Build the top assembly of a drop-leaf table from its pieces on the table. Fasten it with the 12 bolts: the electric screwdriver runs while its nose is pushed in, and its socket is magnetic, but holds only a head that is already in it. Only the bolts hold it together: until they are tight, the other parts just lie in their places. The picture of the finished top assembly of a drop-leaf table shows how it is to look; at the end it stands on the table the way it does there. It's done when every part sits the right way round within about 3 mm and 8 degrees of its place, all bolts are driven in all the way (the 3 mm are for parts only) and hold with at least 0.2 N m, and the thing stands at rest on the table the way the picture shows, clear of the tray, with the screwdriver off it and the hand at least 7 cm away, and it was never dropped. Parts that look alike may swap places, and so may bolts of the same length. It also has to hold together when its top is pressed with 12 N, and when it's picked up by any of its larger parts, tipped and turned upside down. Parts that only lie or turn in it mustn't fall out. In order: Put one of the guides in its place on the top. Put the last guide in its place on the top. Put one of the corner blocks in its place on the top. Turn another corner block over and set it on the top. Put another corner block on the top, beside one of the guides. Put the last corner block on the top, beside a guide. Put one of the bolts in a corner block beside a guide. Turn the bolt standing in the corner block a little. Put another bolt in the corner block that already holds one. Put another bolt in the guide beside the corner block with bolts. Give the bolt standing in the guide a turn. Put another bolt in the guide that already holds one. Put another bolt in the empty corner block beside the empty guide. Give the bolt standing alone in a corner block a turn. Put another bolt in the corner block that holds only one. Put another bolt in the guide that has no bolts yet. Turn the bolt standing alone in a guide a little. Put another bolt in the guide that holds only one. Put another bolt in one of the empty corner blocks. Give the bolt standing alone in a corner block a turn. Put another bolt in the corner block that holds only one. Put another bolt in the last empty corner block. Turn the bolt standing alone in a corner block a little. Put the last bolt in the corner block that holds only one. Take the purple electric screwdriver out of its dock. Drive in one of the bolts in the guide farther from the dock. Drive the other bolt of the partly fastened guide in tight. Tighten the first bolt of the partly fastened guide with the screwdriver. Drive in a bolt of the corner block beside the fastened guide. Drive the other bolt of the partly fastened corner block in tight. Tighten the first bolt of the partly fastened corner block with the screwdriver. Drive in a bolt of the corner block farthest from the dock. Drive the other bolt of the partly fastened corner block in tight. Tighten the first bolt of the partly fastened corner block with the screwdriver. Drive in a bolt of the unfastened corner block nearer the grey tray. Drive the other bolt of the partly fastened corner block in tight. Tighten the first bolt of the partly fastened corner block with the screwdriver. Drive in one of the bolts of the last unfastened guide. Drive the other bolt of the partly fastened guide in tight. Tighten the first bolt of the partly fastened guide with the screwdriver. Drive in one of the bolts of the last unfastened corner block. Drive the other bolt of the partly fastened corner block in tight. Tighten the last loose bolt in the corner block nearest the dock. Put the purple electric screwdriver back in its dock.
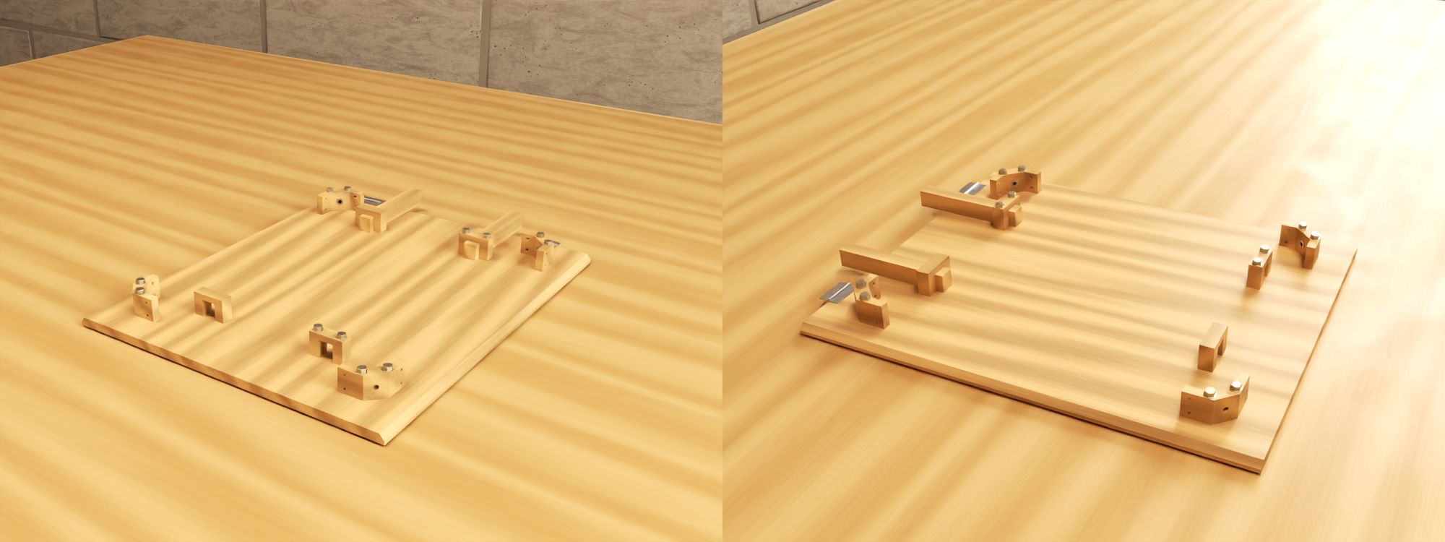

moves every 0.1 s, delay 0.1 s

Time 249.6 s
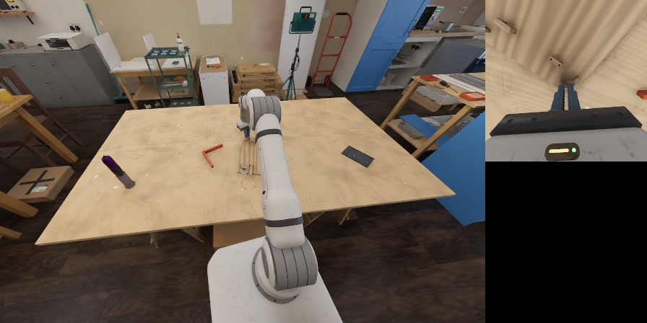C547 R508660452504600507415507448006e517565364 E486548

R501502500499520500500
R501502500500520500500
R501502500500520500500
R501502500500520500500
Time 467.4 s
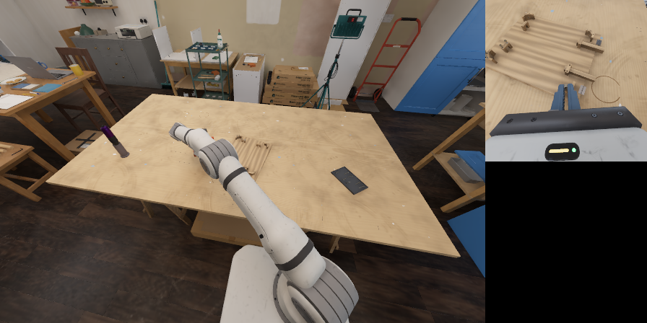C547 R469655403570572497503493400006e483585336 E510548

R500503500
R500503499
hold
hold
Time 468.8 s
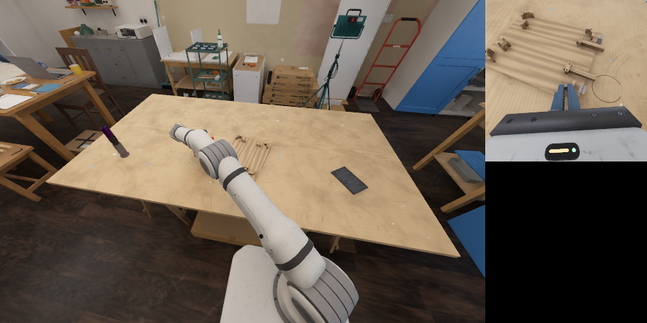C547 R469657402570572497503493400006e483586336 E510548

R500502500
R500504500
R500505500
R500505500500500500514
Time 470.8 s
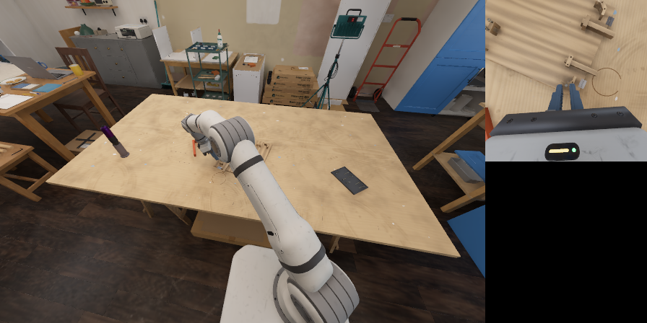C547 R468656403535594499508496400013e495563333 E510548

R499500500500499519500
R499500500500499519500
R500500500500500515500
R500500500500500511500
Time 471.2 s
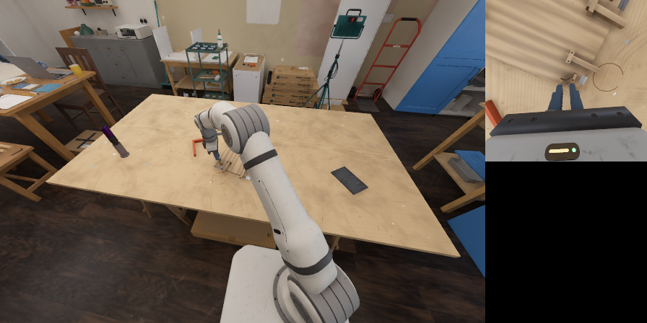C547 R468656403513599499510498401013e503555331 E510548

R499499500500500506500
hold
hold
hold
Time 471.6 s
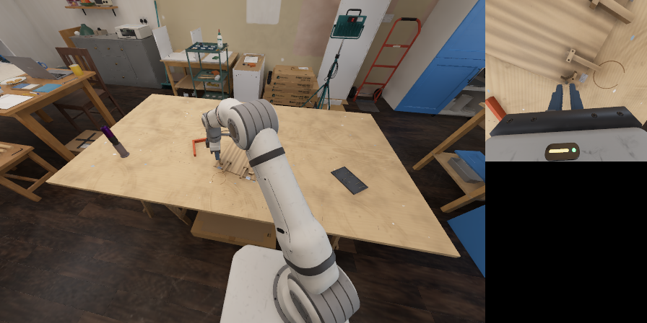C547 R468656403499600500510500401013e506552331 E510548

hold
hold
hold
hold
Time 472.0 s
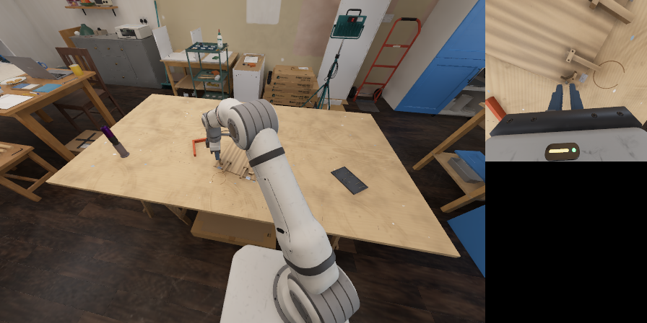C547 R468656403499600500510500401013e506552331 E510548

hold
hold
hold
hold
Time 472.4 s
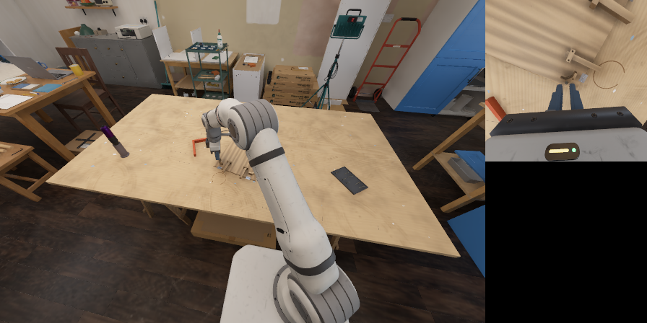C547 R468656403499600499510500401013e506552331 E510548

hold
hold
hold
hold
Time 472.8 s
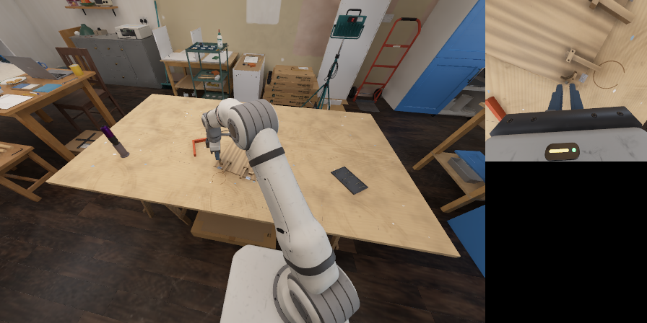C547 R468656403499600499510500401013e506552331 E510548

hold
hold
hold
hold
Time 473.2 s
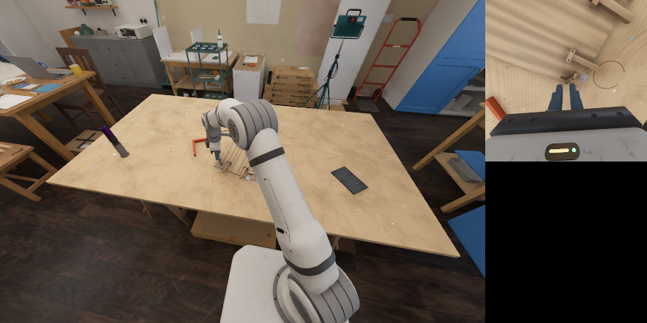C547 R468656403499600499510500401013e506552331 E510548

hold
hold
hold
hold
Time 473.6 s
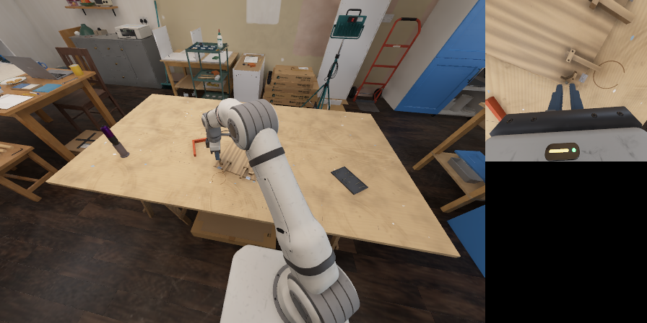C547 R468656403499600499510500401013e506552331 E510548

hold
hold
hold
hold
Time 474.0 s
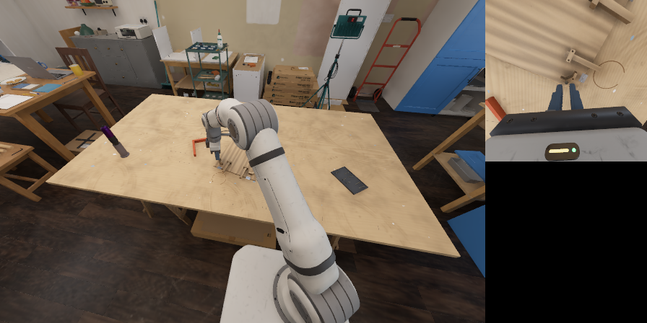C547 R468656403499600499510500401013e506552331 E510548

hold
hold
hold
hold
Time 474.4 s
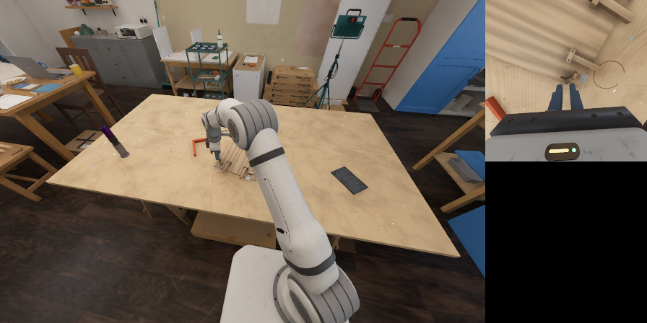C547 R468656403499600499510500401013e506552331 E510548

hold
hold
R500503500
R501506499
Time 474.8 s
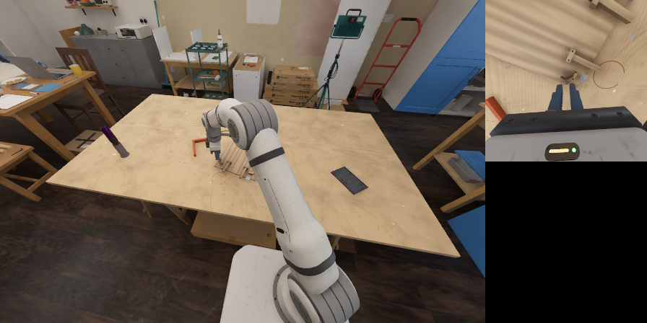C547 R468656403499600499510500401013e506552331 E510548

R501508499
R501507499
R500505499
R500504500
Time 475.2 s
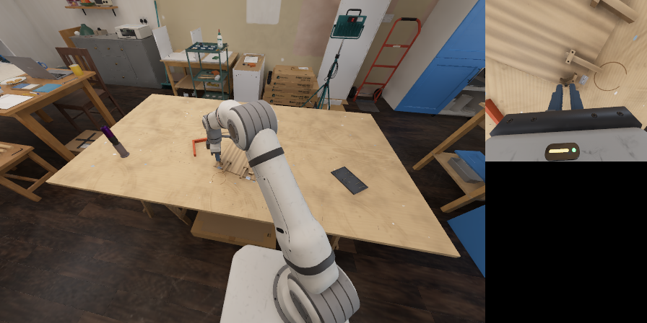C547 R468658403500600499510500401013e506553332 E510548

R500502500
hold
R500499500501500501487
hold
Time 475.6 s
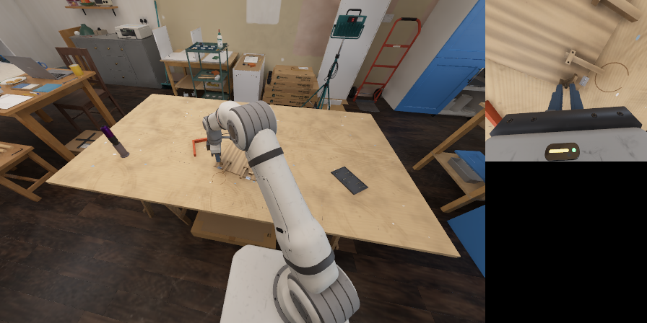C547 R468660402500600499510499401013e506554332 E510548

R500500500500500500500
R500500500
hold
hold
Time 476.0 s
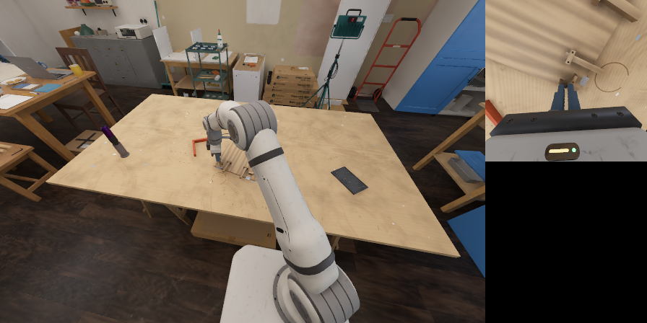C547 R468659403499600500510500400006e506553332 E510548

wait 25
R501500500500500501500
R501500501499500502500
hold
R501501501
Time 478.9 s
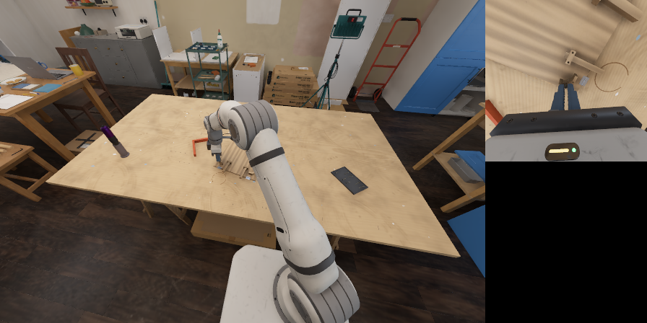C547 R468659403498600499510500401006e506553332 E510548

hold
hold
R500501500
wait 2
R500501499
hold
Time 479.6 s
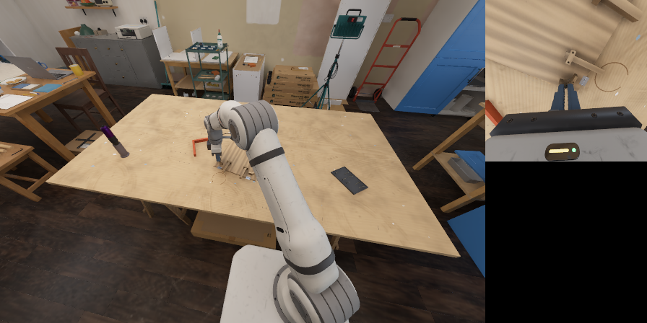C547 R468659403497600499510499401006e506553332 E510548

R501501499
hold
R501501500
R501501501
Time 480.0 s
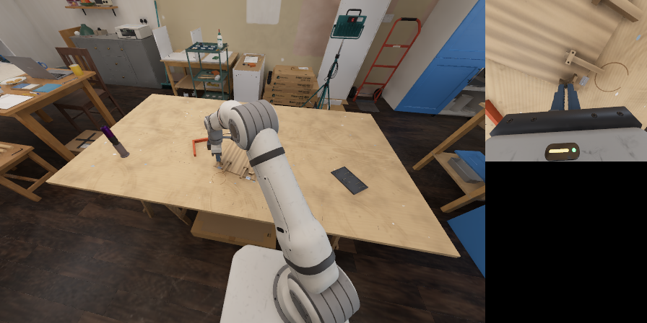C547 R468659403497600499510500401006e506553332 E510548

hold
R500501501
hold
hold
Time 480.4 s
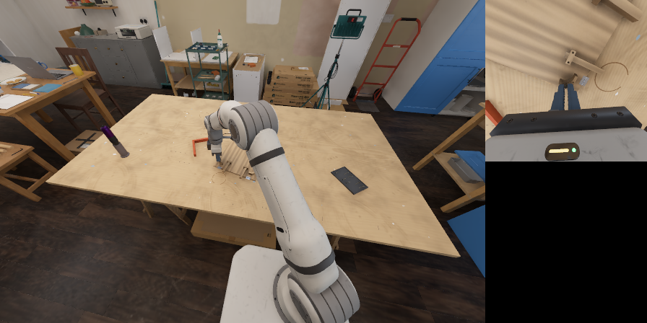C547 R468659403497600499510499401006e506554332 E510548

R499501500
R500501499
hold
R501501499
hold
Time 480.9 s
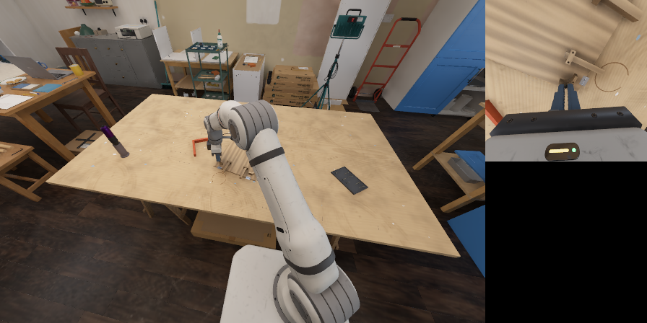C547 R468659403497600499510500401006e506553332 E510548

R502501500
R501501501
R501501502
hold
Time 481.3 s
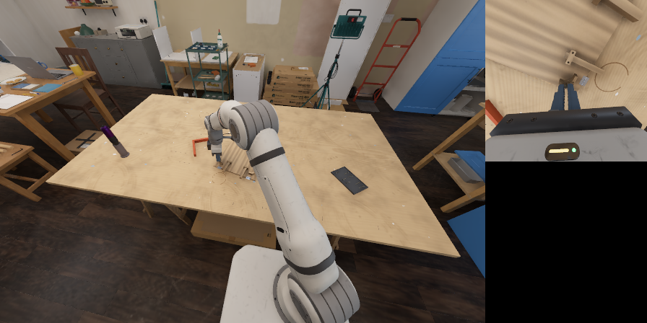C547 R469659403497600499510500401006e507553332 E510548

R500502500
hold
R500501499
hold
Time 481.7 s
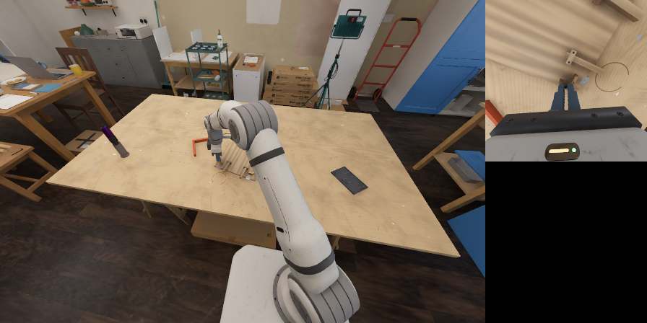C547 R468659403497600499510499401006e506554332 E510548

hold
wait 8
R501502499501505500500
R501502500502512501500
R501502500502518501500
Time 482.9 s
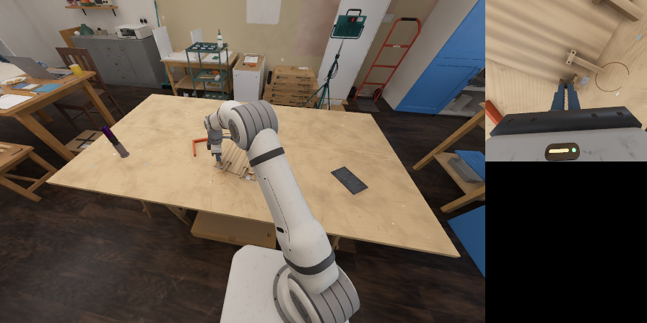C547 R468659403497600500508500400006e506553332 E510548

R501502501500520500500
R501502501500520500500
R501502501500520500500
R501502501500520500500
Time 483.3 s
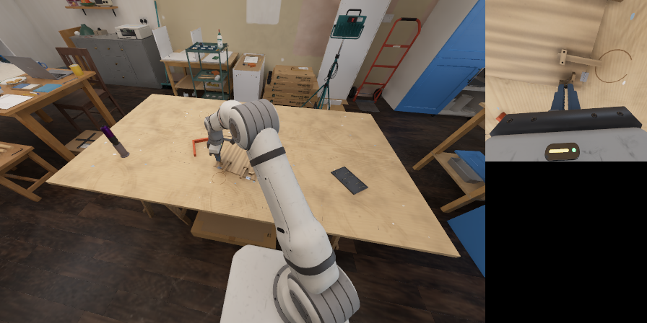C547 R469659403496600502482502402006e507552332 E510548

R501502501500520499500
R501502501500520499500
R501502501500520500500
R501502501500520500500
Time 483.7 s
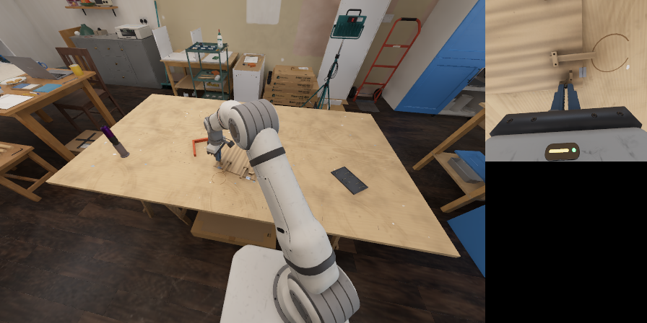C547 R469659403497600504456502410006e506552332 E510548

R501502501500520500500
R501502501500520500500
R501502501500520500500
R501502501500520500500
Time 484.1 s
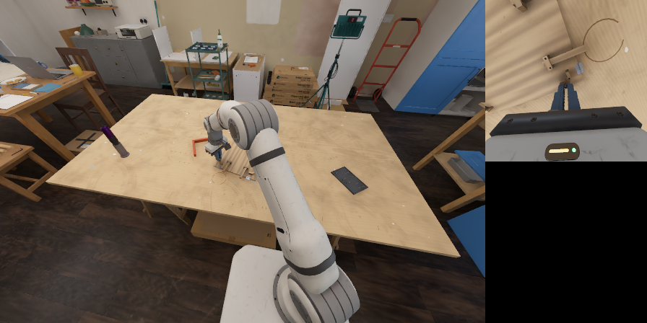C547 R469659403498600504433502426006e506553332 E510548

R501502500500520500500
R501502500500520500500
R501502500500520500500
R501502500500520500500
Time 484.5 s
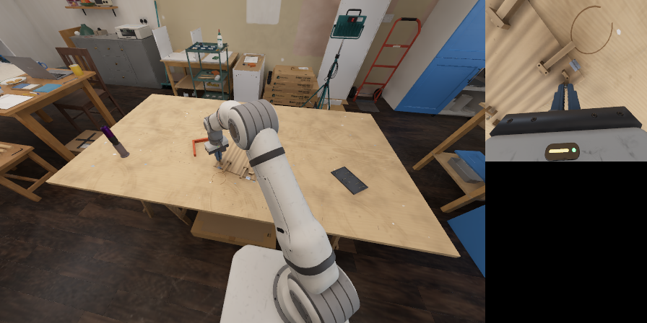C547 R469659404499600504415501448006e506553332 E510548

R501502500500520500500
R501502500499520500500
R501502500499520500500
R501502500500520500500
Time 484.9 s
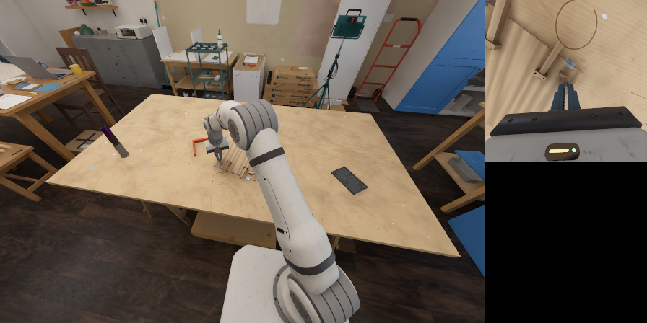C547 R469659404500600505405501470006e506553332 E510548

R501502500500520500500
R501502500500520500500
R502502500500520500500
R502502500500520500500
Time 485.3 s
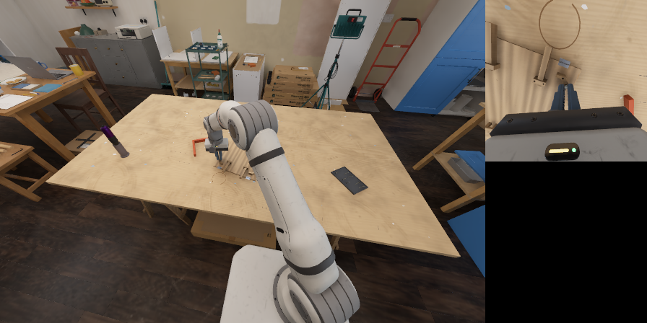C547 R469659404501600504400501497006e506553332 E510548

R501502500500520500500
R501502500500520499500
R501502500500520499500
R501501500500516500500
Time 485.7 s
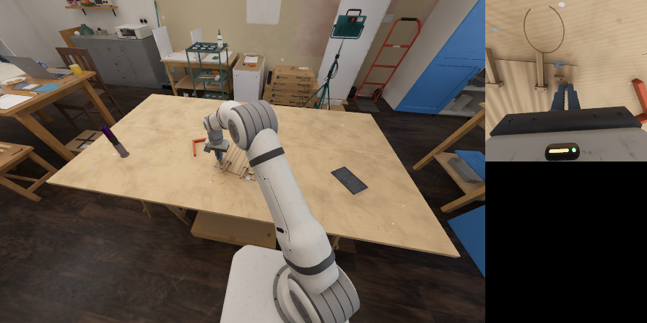C547 R470660404502600503404501528006e506553332 E510548

R501500500
R500499500
hold
hold
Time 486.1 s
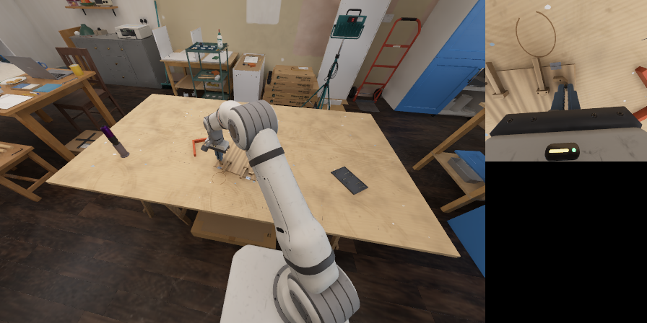C547 R470659403502600503409501541006e506553332 E510548

hold
hold
hold
hold
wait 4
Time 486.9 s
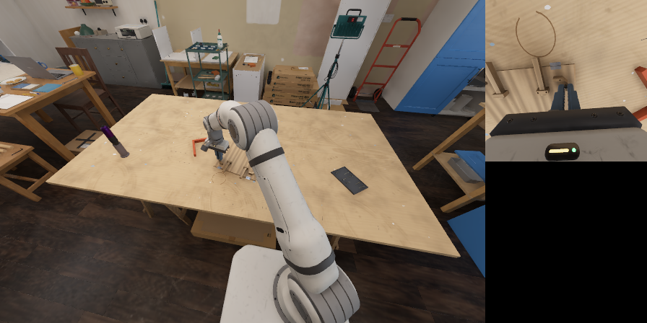C547 R470659403502600503409501541006e506553332 E510548

hold
hold
hold
R501501500500506500500
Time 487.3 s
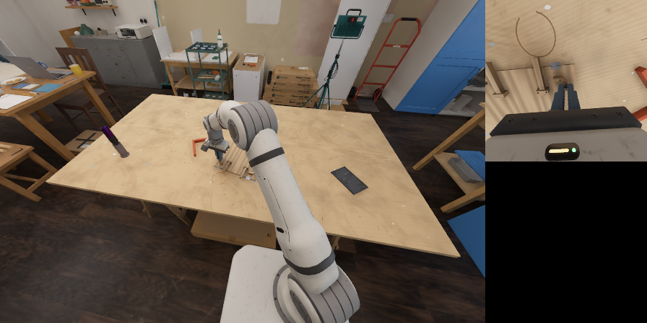C547 R470659403502600503409501541006e506553332 E510548

R501501500500514500500
R501502500500519500500
R500502500500519500500
R500502499500519500500
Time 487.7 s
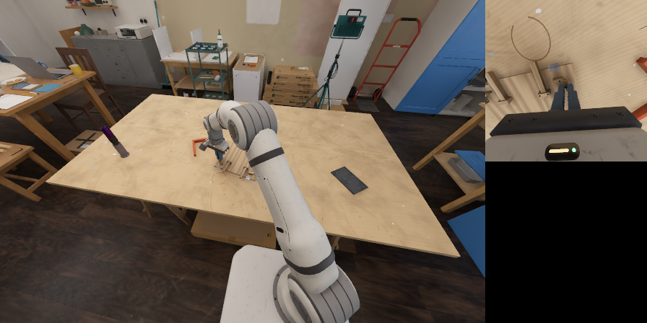C547 R470660403503600502416501555006e506554332 E510548

R500502499500519500500
R501502499500520500500
R502502499500520500500
R502502499500519500500
